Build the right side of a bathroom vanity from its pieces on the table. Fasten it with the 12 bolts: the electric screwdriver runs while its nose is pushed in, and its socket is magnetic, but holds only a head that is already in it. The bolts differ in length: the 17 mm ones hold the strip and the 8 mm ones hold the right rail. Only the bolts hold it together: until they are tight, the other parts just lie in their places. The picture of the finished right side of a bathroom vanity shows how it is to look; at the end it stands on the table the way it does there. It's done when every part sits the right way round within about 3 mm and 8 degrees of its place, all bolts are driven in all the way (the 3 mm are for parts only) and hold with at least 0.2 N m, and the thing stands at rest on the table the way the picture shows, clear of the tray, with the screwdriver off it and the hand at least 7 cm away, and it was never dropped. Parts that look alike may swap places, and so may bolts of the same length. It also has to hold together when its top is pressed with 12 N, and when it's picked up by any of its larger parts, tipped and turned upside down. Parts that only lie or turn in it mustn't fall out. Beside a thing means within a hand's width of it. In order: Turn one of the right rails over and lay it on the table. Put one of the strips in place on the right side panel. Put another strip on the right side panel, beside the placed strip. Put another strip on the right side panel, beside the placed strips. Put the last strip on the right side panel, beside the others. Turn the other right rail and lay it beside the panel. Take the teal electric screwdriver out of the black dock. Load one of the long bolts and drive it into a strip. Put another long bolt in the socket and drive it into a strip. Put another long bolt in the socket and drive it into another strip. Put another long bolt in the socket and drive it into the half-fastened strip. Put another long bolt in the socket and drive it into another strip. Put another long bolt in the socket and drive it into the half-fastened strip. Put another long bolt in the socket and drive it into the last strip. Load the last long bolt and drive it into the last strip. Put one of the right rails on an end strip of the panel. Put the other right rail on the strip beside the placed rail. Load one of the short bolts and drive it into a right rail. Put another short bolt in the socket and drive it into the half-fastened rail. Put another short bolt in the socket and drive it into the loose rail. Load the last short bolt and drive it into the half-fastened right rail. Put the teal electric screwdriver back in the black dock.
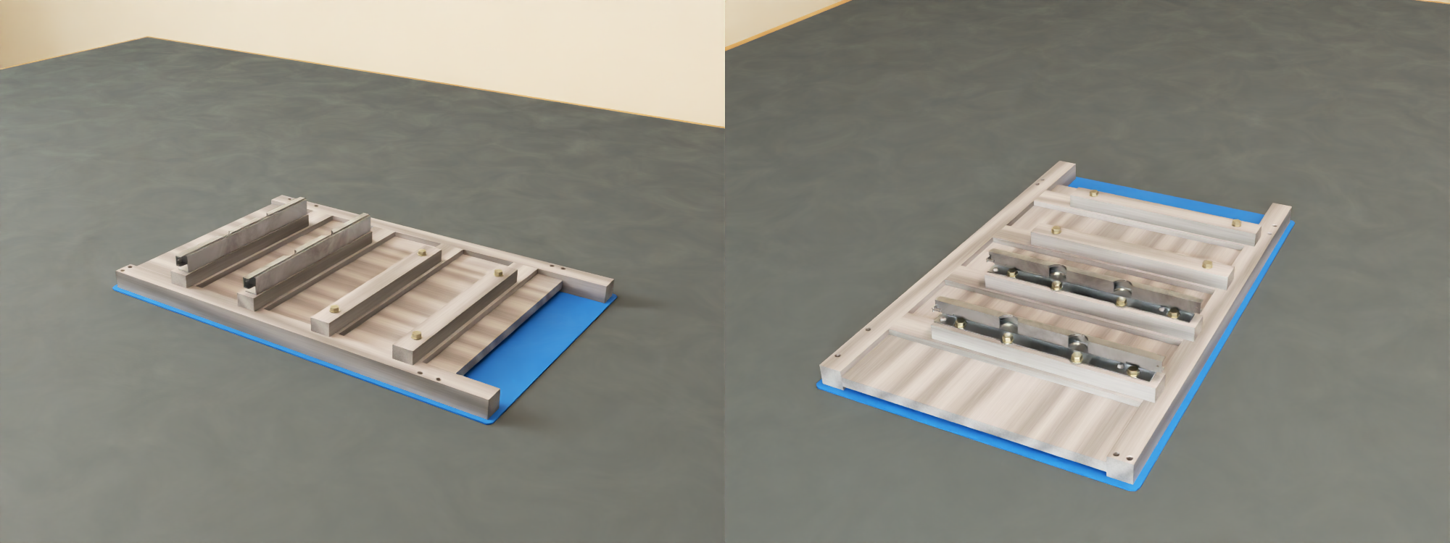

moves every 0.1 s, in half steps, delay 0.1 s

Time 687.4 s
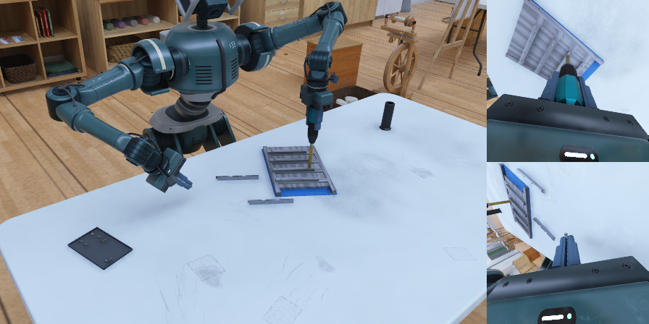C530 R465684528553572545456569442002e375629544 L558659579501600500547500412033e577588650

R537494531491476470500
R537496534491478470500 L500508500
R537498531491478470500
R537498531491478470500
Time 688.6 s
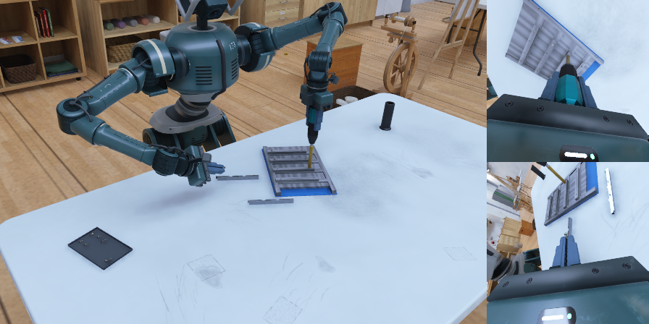C530 R487682548568543559531556423002e382637541 L558660579501600500547500412033e577588651

R537500531487486466500
R537500531487488466500
R536500529487490466500
R535500530487490466500 L502508499
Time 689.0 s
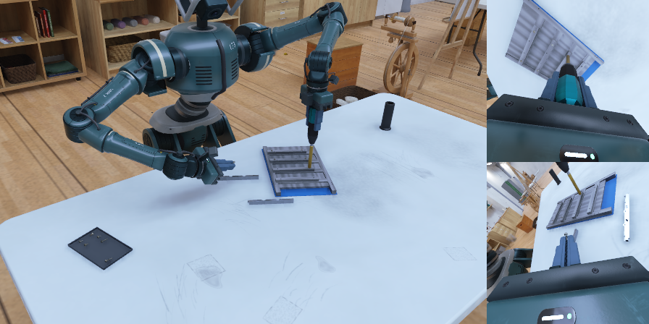C530 R495682555572531562550538422002e386643540 L558660579501600500547499412033e577588651

R535500530487490466500
R536500529487492466500 L500508500
R534500526488494468500
R529500525487496471500
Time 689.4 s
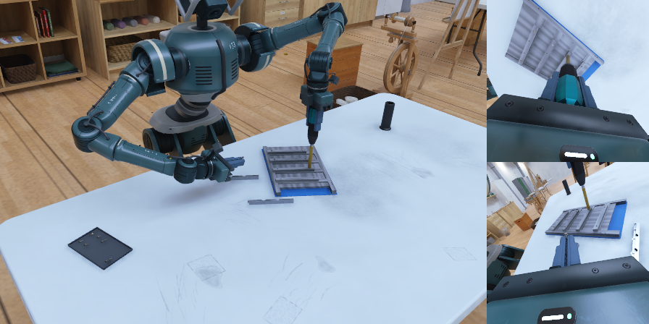C530 R503682561574519564562515423002e390651541 L558660579501600500547500412033e578588650

R523500519491498477500
R517500513492498484500e513514502
R510502508497498490500
R505502504497498495500
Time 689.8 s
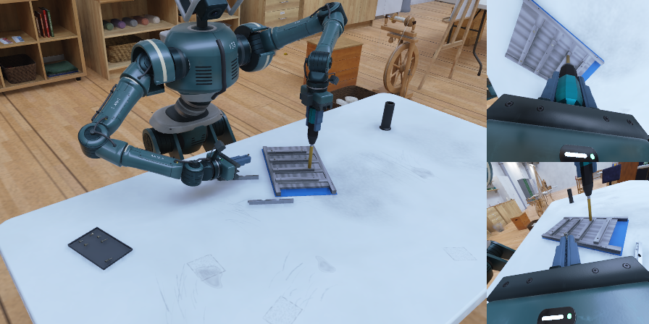C530 R507682565575512565565500424002e394657542 L558660579501600500547499412033e578588650

hold
R500500500500500500500
L502504499498496501500
L502500499498492501500
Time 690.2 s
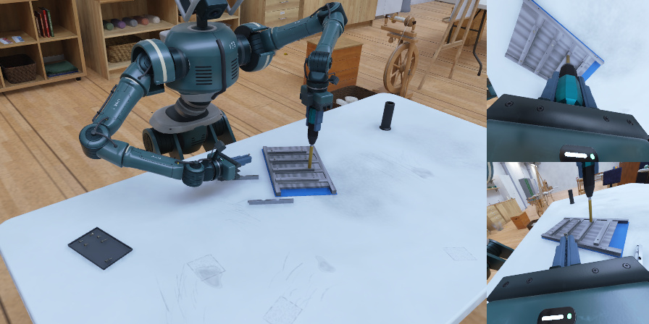C530 R507682565575511565566499425002e395657542 L558660579501600500548499412033e578588651

L500498500498492501500
L500498500
L500498500
hold
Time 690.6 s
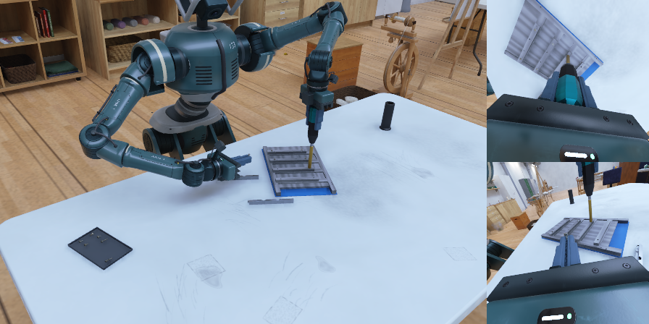C530 R507682565575511565566499424002e395657542 L558659579501600500551499414033e578588651

L499500498500500500500
hold
hold
hold
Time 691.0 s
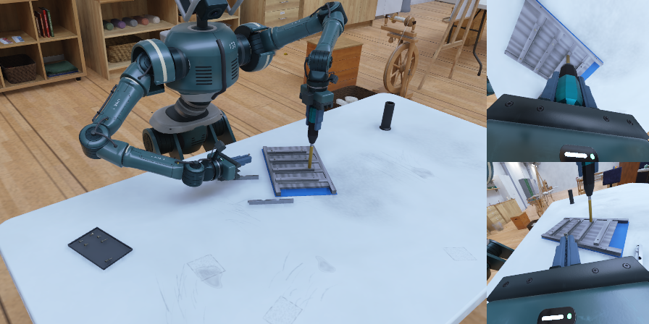C530 R507682565575511565566499424002e394657542 L558659579501600500551499414033e577588651

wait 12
L500498500
L501496502
L501494502
L500492500
L500488500
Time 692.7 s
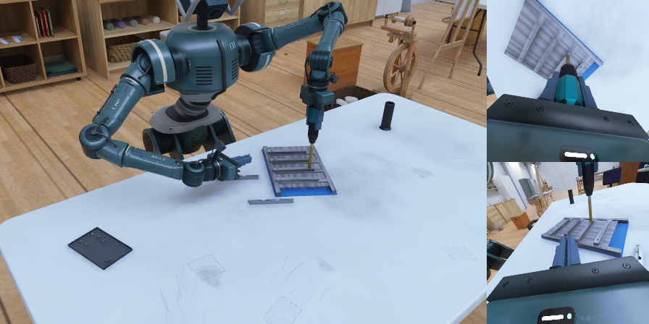C530 R508682565575511565566499424002e394657542 L558659579500600499551499414033e578588651

L500484500
hold
hold
hold
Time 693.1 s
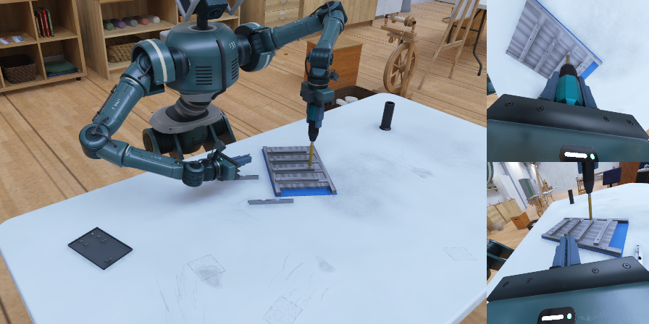C530 R508682565575511565566499424002e394657542 L558657579501600500551499414033e577587652

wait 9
L498488501
L497478499e494486501
L493468497
L486462497
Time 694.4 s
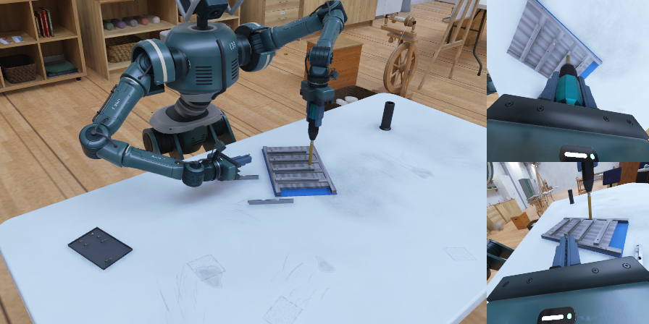C530 R508682565575511565566499424002e395657542 L558656579501600500551499414033e577586652

L464458491
L437458484
L416456476
L406456475e454466458
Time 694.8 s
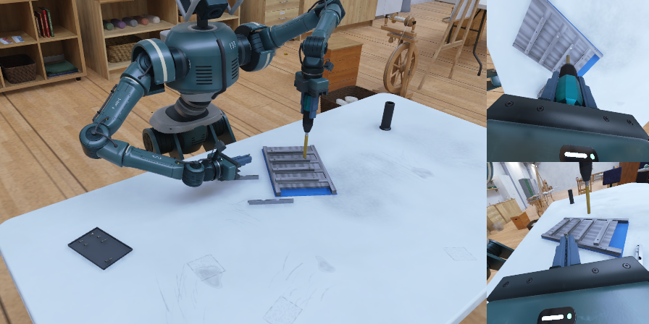C530 R508682565575511565566499424002e395657542 L548647577501600500551499414033e571580647

L405456473
L404460472
L405466473
L407470474500498500500e442478458
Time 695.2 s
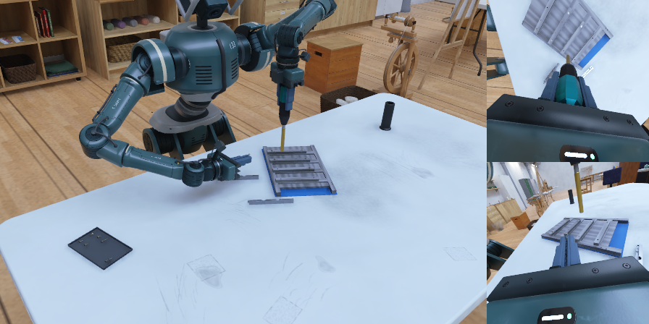C530 R508682565575511565566499424002e395657542 L530639572501600500551499414033e563576640

L413474476
L423480477
L445490482
L468500489
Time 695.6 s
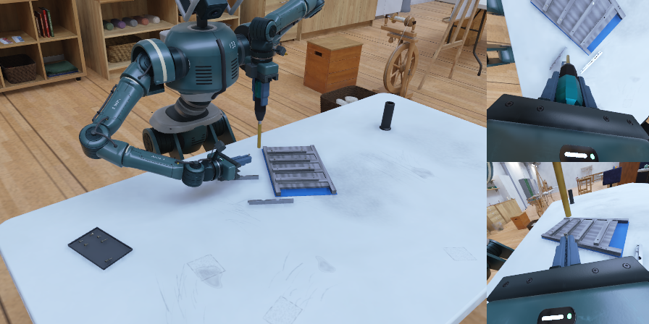C530 R507682565575511565566499424002e395657542 L510634566501600500552499415033e550572630

L488508496
L499512498
L503512501
L503506501
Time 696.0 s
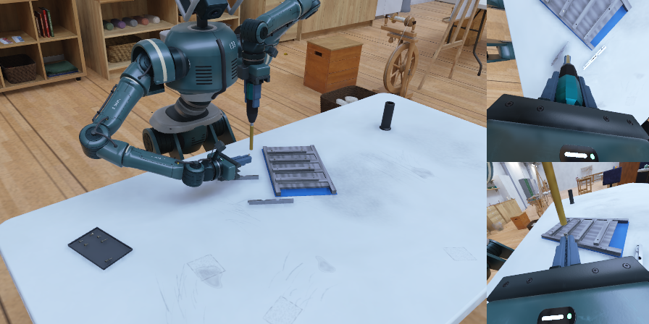C530 R508682565575511565566499424002e395657542 L507636565501600499552499415033e549573628

hold
L500498500
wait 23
L497500499
L493502497
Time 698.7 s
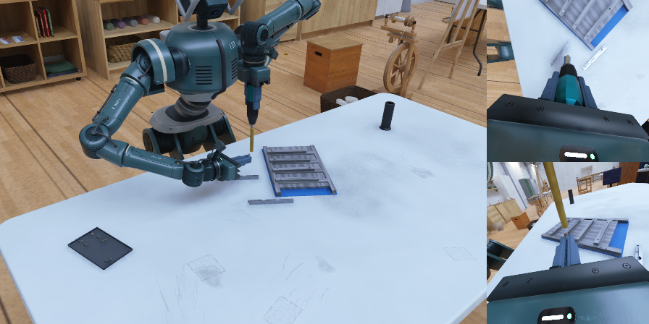C530 R508682565575511565566499424002e395657542 L507637565501600499552499415033e549573628

L492502495
L491502494
L492504495
R500498500 L496504498
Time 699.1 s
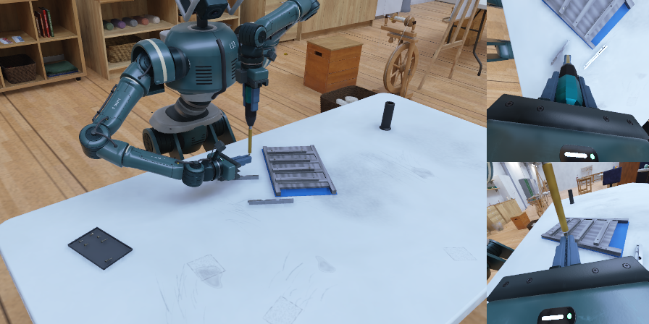C530 R508682565575511565566499424002e395657542 L506638564501600500552499415033e548574627

L499502498
L500502500500502500500
L499500503500514500500
L500500504498530501500e507502503
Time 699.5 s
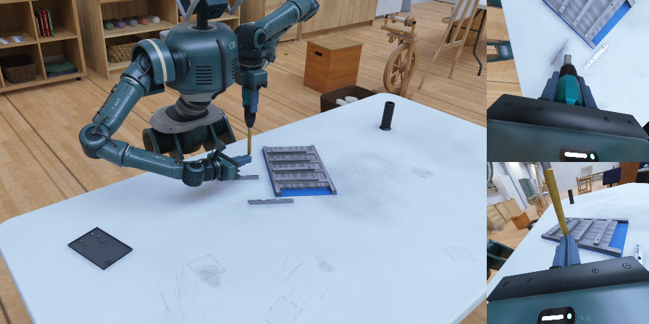C530 R507682565575511565566499424002e395657542 L506639563501600500551499414033e548574626

L501496502498538501500
L501496497500538500500
L498498497500538500500
L495498499500538500500
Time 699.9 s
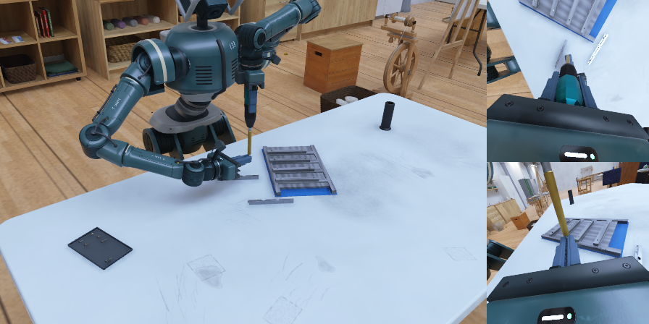C530 R508682565575511565565499424001e394657542 L505639564501600500526500403033e549576626

L495498503498538501500
L497498507498538501500
L501498506499540503500
L505496504501540502500
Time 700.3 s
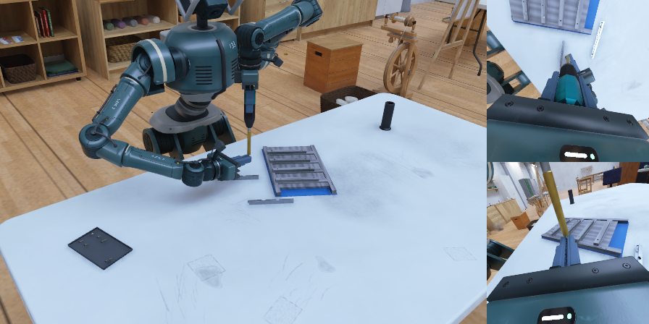C530 R507682565575511565566499425002e394657542 L505639565501600499498499400033e551578625

L503496501501538502500e505508497
L501498497503538501500
L499498498503538501500
L498498501500538500500
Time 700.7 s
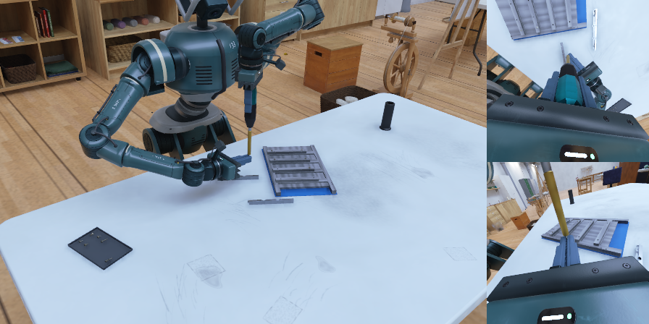C530 R508682565575511565566499424001e395657542 L505639565500600500469500405033e553580625

L498498504498538501500
L499498503501538502500
L501498502501538502500
L501498502501538502500e503504498
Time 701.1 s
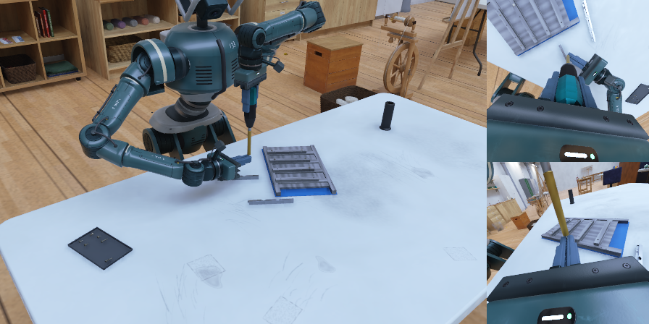C530 R507682565575511565566499425001e394657542 L505639566500600499441500419033e554583624

R500500500 L499498503501538502500
L498498504502538499500
L498498501500538500500
L498496501501538502500
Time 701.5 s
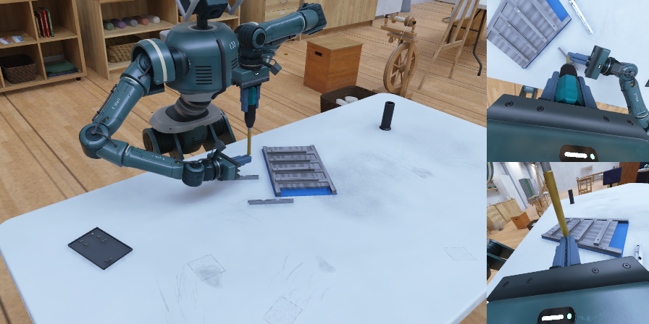C530 R507682565575511565566499425002e394657542 L505639566501600499423500437033e555584623

L501496502501538502500
L501498502501538502500
L501498502503538501500
L500500500503536501500
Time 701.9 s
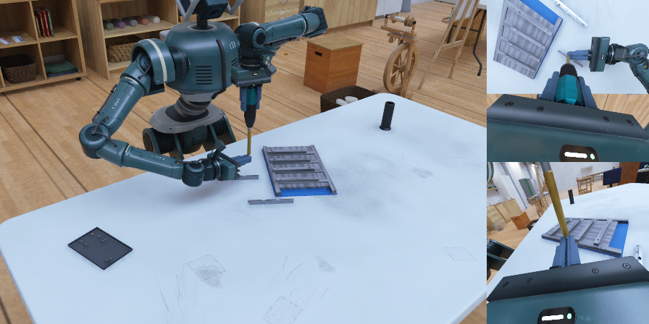C530 R507682565575511565566499425002e394657542 L506639566500600499408500461033e556586623

hold
L500498500501500502500
L500496500
L500494500500496500500
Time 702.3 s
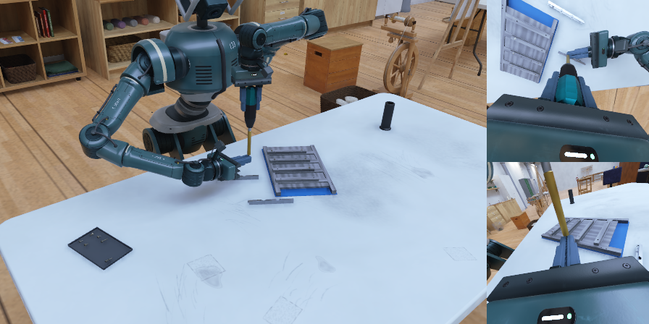C530 R507682565575511565566499425001e394657542 L506639566500600499404500471033e557588622

hold
hold
hold
hold
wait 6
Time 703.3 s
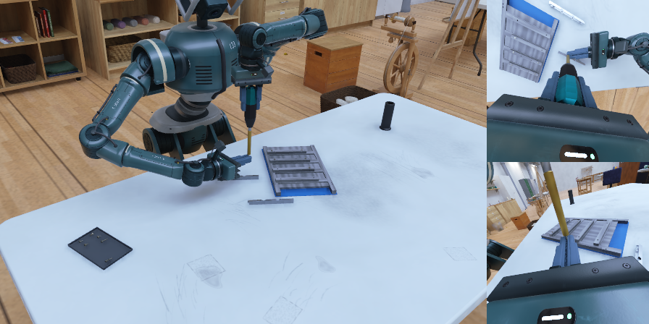C530 R507682565575511565566499424002e394657542 L506639566500600499405500470033e556588622

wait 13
R500502500500500500514
R500502500500500500507
hold
hold
R496498498
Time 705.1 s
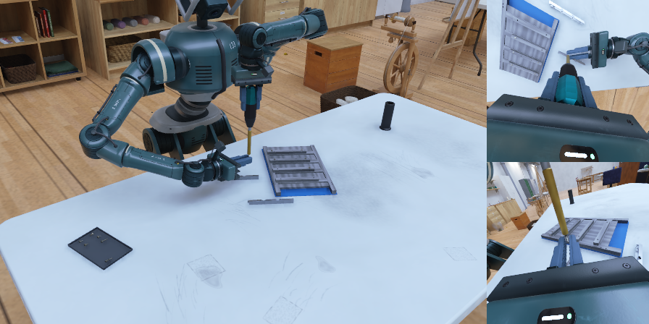C530 R507682565575511565566499424008e395657542 L506638566500600499405500470033e556588622

R490496492
R481496484501500502500 L501496502
R472498477502502508500 L499494503
R468498475507502515500 L506494506
